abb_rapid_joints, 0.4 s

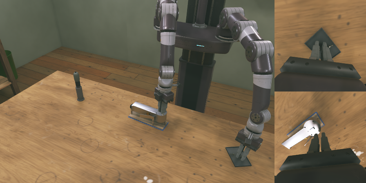R joints -25 63 19 72 -7 24 56, 483 -1 129, 5 -3 -100, 43 90 0, 12. L joints 32 96 -6 66 32 19 100, 502 416 23, 21 -8 -97, -32 -95 0, 12. Torso joints 860. Base. Camera 1330 327 861, -72 -40 -56, -48 88 -1
T_ROB_R: MoveAbsJ [-25.1,63.1,19.1,71.9,-6.6,24.0,56.3], vmax, fine, tool0;
T_ROB_R: g_MoveTo 12.1;
T_ROB_L: MoveAbsJ [31.6,95.8,-6.4,65.9,32.1,19.3,99.9], vmax, fine, tool0;
T_ROB_L: g_MoveTo 12.3;
Set_torso [859.9];
Set_base [0.0,0.0,0.0];

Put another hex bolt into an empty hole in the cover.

T_ROB_L: MoveAbsJ [31.7,97.0,-6.5,64.5,31.8,19.4,100.1], vmax, fine, tool0;
Set_base [0.0,0.1,0.0];
